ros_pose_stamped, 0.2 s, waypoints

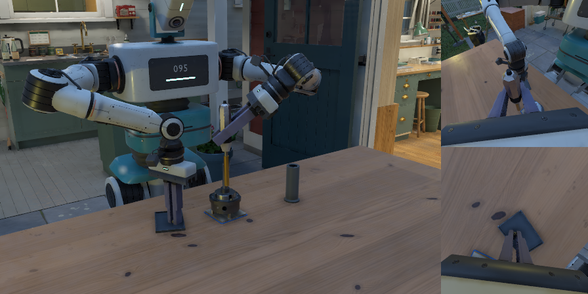R 370 -150 15, 0 0 -100, -92 -39 0, 8. L 446 -53 246, -39 -66 -65, -86 50 0, 30. Base. Camera 1305 -593 540, -81 51 -30, 54 84 -1
right_pose: {position: {x: 0.3701, y: -0.1501, z: 0.0152}, orientation: {x: -0.834, y: 0.552, z: 0.000, w: 0.001}}
right_gripper: {position: 0.0084}
left_pose: {position: {x: 0.4458, y: -0.0529, z: 0.2457}, orientation: {x: 0.452, y: -0.787, z: 0.209, w: 0.365}}
left_gripper: {position: 0.0301}
base: {forward: 0.0000, left: 0.0000, turn_left: 0.000}

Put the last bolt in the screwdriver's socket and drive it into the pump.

right_pose: {position: {x: 0.3701, y: -0.1532, z: 0.0173}, orientation: {x: -0.833, y: 0.553, z: 0.001, w: 0.001}}
right_gripper: {position: 0.0062}
left_pose: {position: {x: 0.4457, y: -0.0525, z: 0.2463}, orientation: {x: 0.452, y: -0.787, z: 0.209, w: 0.365}}
left_gripper: {position: 0.0005}
base: {forward: -0.0001, left: 0.0000, turn_left: 0.000}
